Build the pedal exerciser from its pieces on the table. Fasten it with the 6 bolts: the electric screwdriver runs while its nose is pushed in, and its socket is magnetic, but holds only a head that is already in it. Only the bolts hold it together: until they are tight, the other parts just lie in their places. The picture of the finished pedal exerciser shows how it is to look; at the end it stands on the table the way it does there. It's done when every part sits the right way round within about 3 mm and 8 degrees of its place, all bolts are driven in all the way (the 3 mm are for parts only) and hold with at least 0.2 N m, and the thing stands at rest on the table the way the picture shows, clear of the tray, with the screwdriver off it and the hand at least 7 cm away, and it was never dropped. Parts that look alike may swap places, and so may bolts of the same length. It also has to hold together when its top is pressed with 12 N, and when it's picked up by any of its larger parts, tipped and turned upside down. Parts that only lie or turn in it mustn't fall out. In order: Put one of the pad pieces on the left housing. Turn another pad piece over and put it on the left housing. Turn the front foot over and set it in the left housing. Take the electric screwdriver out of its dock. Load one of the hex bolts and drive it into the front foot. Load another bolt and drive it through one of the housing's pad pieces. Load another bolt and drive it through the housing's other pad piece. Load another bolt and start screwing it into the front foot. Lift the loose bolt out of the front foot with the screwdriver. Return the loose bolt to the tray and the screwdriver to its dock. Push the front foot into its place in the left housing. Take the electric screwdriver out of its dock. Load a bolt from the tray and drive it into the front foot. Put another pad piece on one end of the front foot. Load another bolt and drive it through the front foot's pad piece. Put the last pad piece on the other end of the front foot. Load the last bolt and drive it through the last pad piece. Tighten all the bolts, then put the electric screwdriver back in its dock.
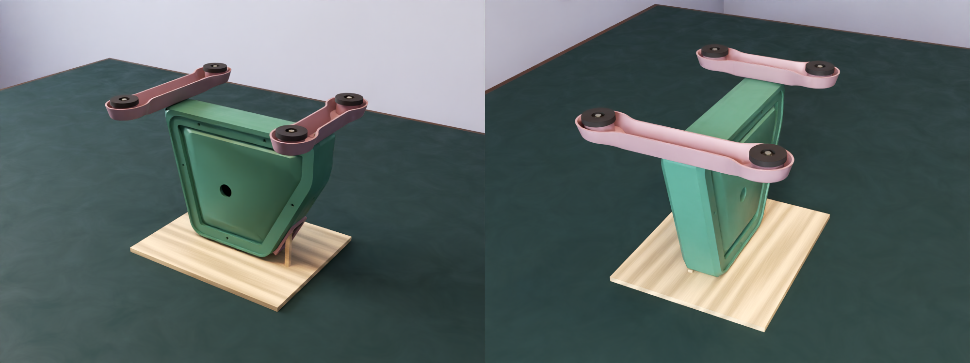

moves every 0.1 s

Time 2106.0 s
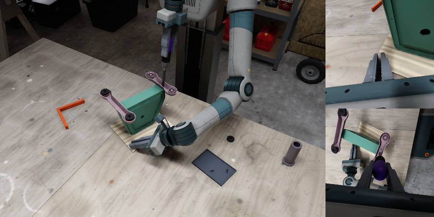C544 R507659492490599488558516580033e437569530 L471738445424559528536502593008e580698487

R502502502
hold
hold
hold
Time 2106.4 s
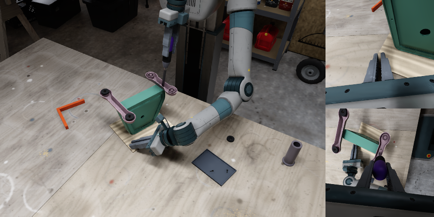C544 R507659493488598487558518580032e439568529 L471738445424559528536502593008e580698487

hold
hold
hold
hold
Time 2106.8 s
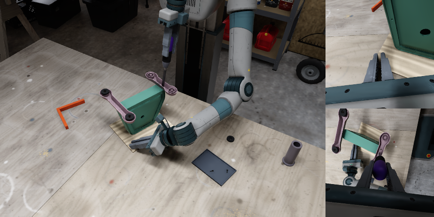C544 R507659493488598487558518580033e439568529 L471738445424559528536502593008e580698487

hold
hold
R499501500499500501500
R500501500497500503500
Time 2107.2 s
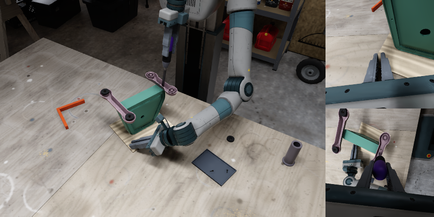C544 R507659493488598487558518580033e439568529 L471738445424559528536502593008e580698487

R501501501496500504500
R503501503
R503501503496500504500
hold
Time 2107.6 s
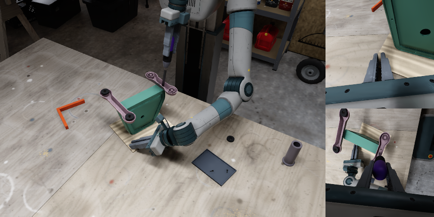C544 R508660493486598485558520579033e441567529 L471738445424559528536502593008e580698487

hold
R501500502
hold
hold
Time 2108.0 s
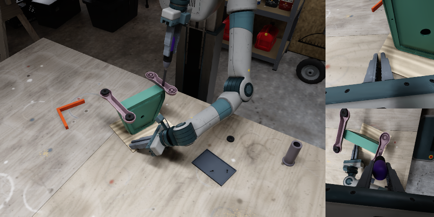C544 R508660494485598485557521579033e442566529 L471738445424559528536502593008e580698487

hold
R500500501
hold
hold
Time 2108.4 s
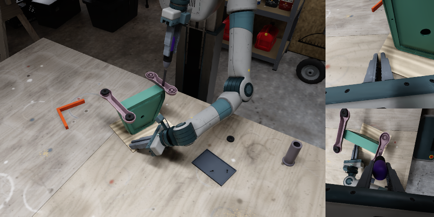C544 R508660494485598484557522579033e442566529 L471738445424559528536502593008e580698487

hold
R500501501497500503500
R501502502495500504500e514489500
R502502504495500505500
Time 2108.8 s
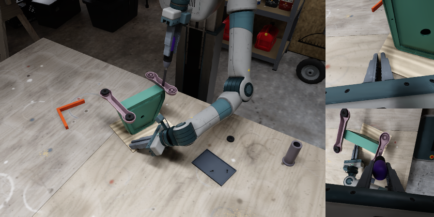C544 R509660494484597484557523579033e443566529 L471738445424559528536502593008e580698487

R503503504
hold
hold
R501502503
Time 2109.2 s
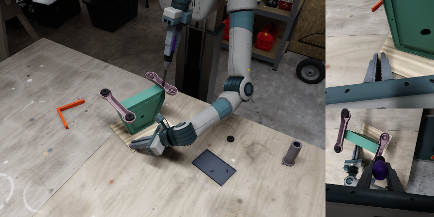C544 R509660495483597483557524578033e445564529 L471738445424559528536502593008e580698487

hold
hold
hold
hold
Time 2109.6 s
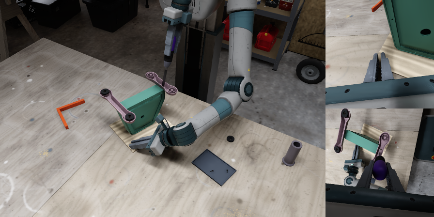C544 R509660495483597482557524578033e445564529 L471738445424559528536502593008e580698487

R501502502
hold
hold
R501502503495500504500
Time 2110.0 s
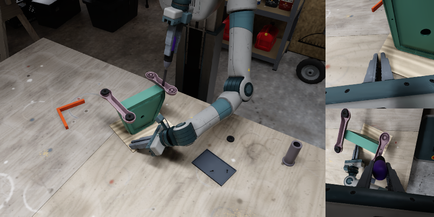C544 R509660495483597482557524578033e445564529 L471738445424559528536502593008e580698487

R502502505494500506500
R503503506
R504503507
hold
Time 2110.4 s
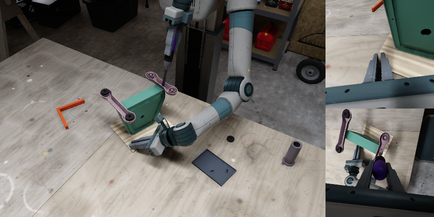C544 R509660495481596480557527578033e446563529 L471738445424559528536502593008e580698487

hold
hold
hold
hold
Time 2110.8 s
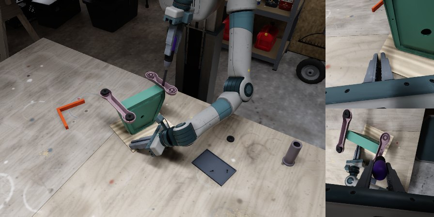C544 R509660495481596480557528578034e447563529 L470738445424559528536502593008e580698487

hold
hold
hold
hold
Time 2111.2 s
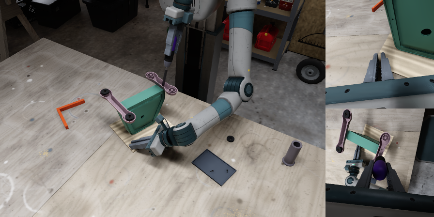C544 R509660495480596480557528578034e447563529 L470738445424559528536502593008e580698487

hold
R504502507
hold
R505502508
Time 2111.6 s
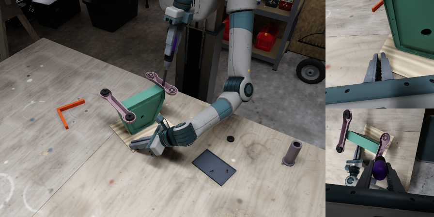C544 R509660495480596480556528578034e447563529 L470738445424559528536502593008e580698487

hold
hold
hold
hold
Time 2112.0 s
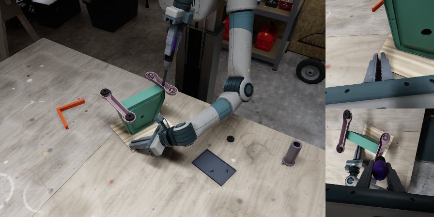C544 R510660495480596479556528577034e448563529 L470738445424559528536502593008e580698487

hold
hold
R505502507
hold
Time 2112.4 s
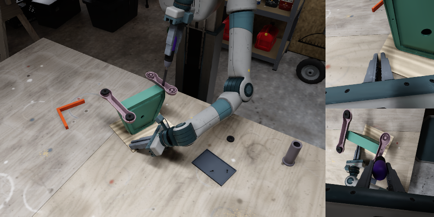C544 R510660495480596480556528578034e448563529 L470738445424559528536502593008e581698487

hold
hold
hold
R506502508
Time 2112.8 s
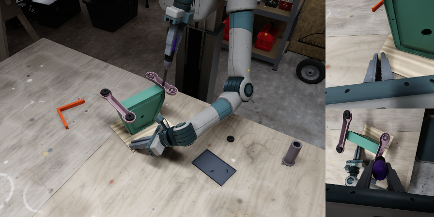C544 R510660495480596480556528578034e448563529 L470738445424559528536502593008e581698487

R506502508496499503500
R507502509
hold
hold
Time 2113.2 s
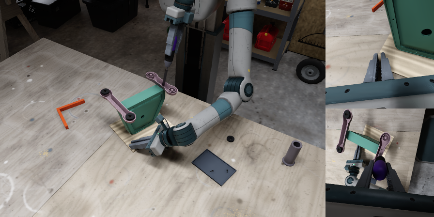C544 R510660495479596479556529578034e448562529 L470738445424559528536502593008e581698487

hold
R506502509
R506502509497500502500
hold
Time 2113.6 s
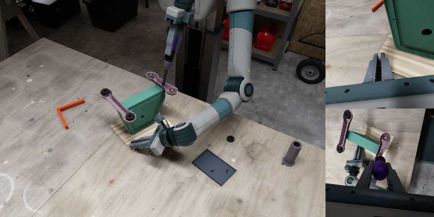C544 R510660495479596479556529578034e449562529 L470738445424559528536502593008e581698487

hold
hold
hold
hold
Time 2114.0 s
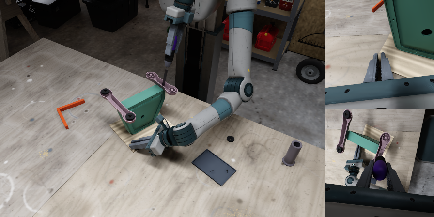C544 R510660496479596479556529577034e448562529 L470738445424559528536502593008e581698487

R506502508
hold
hold
hold
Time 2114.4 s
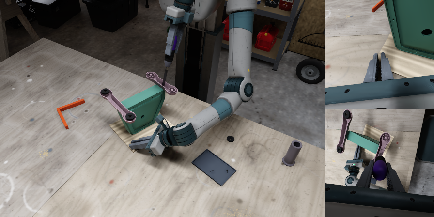C544 R510660496480596479556529577034e448562529 L470738445424559528536502593008e581698487

hold
hold
hold
hold
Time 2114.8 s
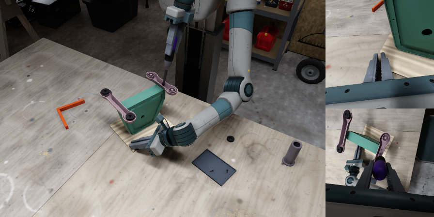C544 R510660496480596479556529577034e448562529 L470738445424559528536502593008e581698487

hold
R505503509496499501500
R504503510495499499500
R503504511
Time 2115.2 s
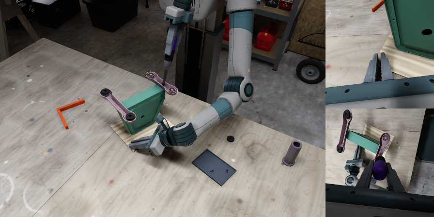C544 R510660496480596478556529577034e448562529 L470738445424559528536502593008e581698487

R502504512
hold
hold
hold
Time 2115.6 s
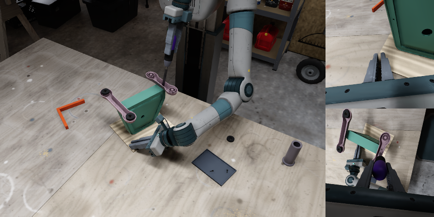C544 R509660496482596477556529577034e446562530 L471738445424559528536502593008e581698487

R504505510
R504504510
hold
hold
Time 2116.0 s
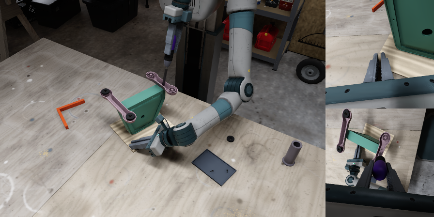C544 R509660496482596477556529577034e446562530 L471738445424559528536502593008e581698487

hold
hold
hold
R503504510497500500500
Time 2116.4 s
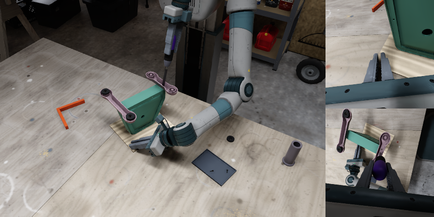C544 R509660496482596477556529577034e445562530 L471738445424559528536502593008e581698487

R503504512496499498500
R502504513
R501504514496499499500
R501504513
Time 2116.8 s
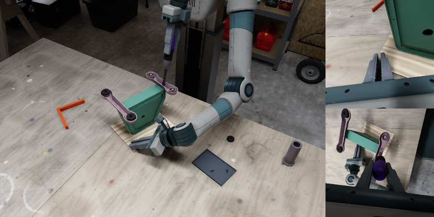C544 R509660497485596475557529577034e443562531 L471738444424559528536502593008e581698487

hold
hold
R501505511
R502504511
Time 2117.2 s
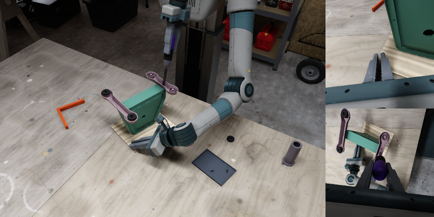C544 R509660497486596475557528577034e442562531 L471738444424559528536502593008e581698487

hold
hold
hold
hold
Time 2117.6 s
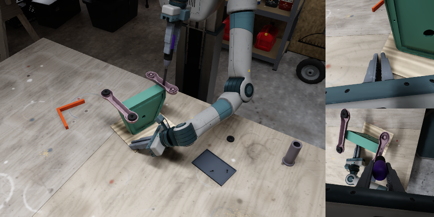C544 R509660497486596475557528577034e442562531 L471738444424559528536502593008e581698487

hold
R500504511497500501500
R499504512496500499500
R497504513
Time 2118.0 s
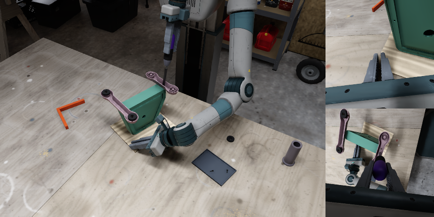C544 R509660498487596475558528577034e441563531 L471738444424559528536502593008e581698487

R496504514
hold
hold
hold
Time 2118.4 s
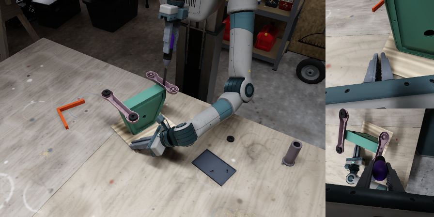C544 R508660498489596474558527577033e438563532 L471738444424559528536502593008e581698487

hold
hold
hold
hold
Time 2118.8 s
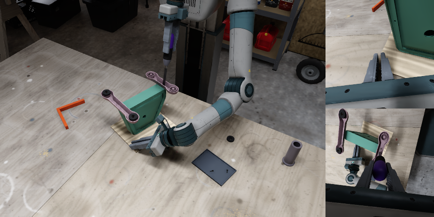C544 R508660498489596474558527577033e438563532 L471738444424559528536502593008e581698487

hold
hold
hold
R498504511497499501500
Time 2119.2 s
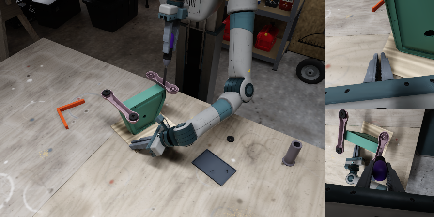C544 R508660498489596474558527577033e438563533 L471738444424559528536502593008e581698487

R497505512496499499500
R495505513
R494505513
R495504513496500500500
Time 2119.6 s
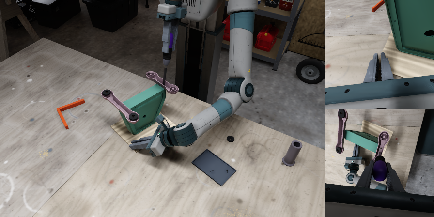C544 R507660499491596473558527577033e436563533 L471738444424559528536502593008e580698487

hold
R496505512
hold
hold
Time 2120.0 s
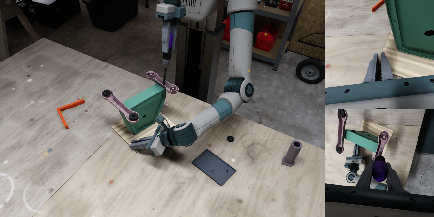C544 R507660499493596472558526577033e434564534 L471738444424559528536502593008e580698487

hold
hold
hold
hold
